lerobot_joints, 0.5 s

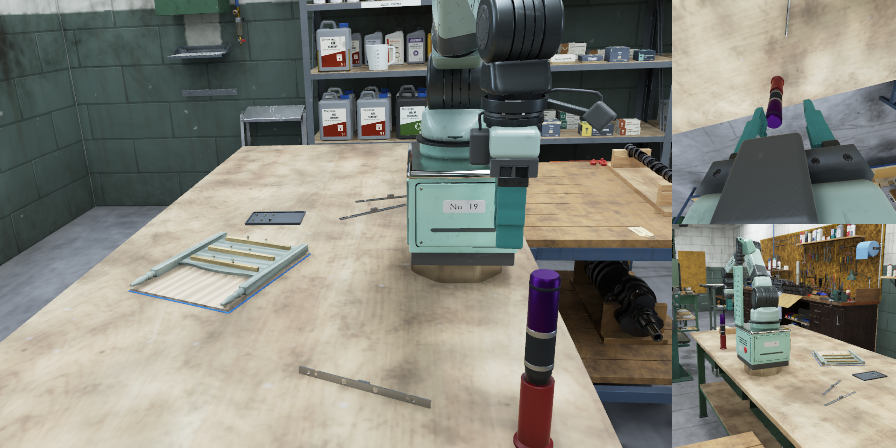R joints -84 41 14 81 -11 60 105, -24 531 1037, 0 0 -100, -8 -100 1, 54. Camera 80 1213 1284, 13 -93 -33, -99 -12 -5
{"j1.pos": -83.6, "j2.pos": 40.9, "j3.pos": 14.4, "j4.pos": 80.9, "j5.pos": -10.7, "j6.pos": 59.7, "j7.pos": 104.8, "grip.pos": 58}

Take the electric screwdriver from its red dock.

{"j1.pos": -85.8, "j2.pos": 47.2, "j3.pos": 18.6, "j4.pos": 71.2, "j5.pos": -15.2, "j6.pos": 64.0, "j7.pos": 89.0, "grip.pos": 58}
